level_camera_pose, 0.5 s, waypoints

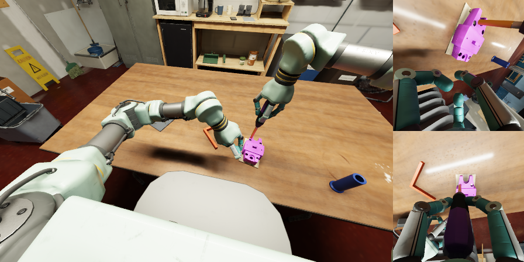R 258 361 367, -3 100 1, 55 3 -83, 25, tips 0 -20 146, 19 11 147, -18 9 146. L 169 451 275, 59 80 -13, 70 -43 57, 10, tips 0 -1 147, 16 -10 108, -17 -10 108. Base. Camera 562, 0 78 63, 100 0 0
R564590342497600501555503417025t500500500i500500500m500500500 L542613319559580487570457557010t500500500i500500500m500500500 B500500500

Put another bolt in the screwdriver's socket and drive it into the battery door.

R564590342497600501555503417011t499506497i489494495m508496496
